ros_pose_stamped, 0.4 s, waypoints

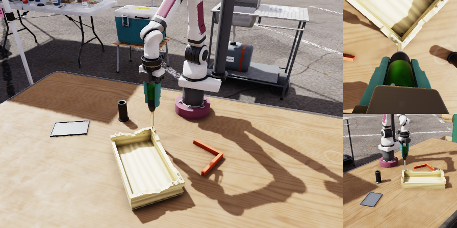R 284 -96 192, -1 -2 -100, -26 -97 2, 33. Camera 1044 201 688, -79 -23 -56, -29 96 2
pose: {position: {x: 0.2844, y: -0.0960, z: 0.1920}, orientation: {x: 0.992, y: -0.129, z: -0.006, w: 0.011}}
gripper: {position: 0.0331}

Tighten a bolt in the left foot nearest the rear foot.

pose: {position: {x: 0.2812, y: -0.0955, z: 0.1922}, orientation: {x: 0.992, y: -0.129, z: 0.003, w: 0.001}}
gripper: {position: 0.0000}
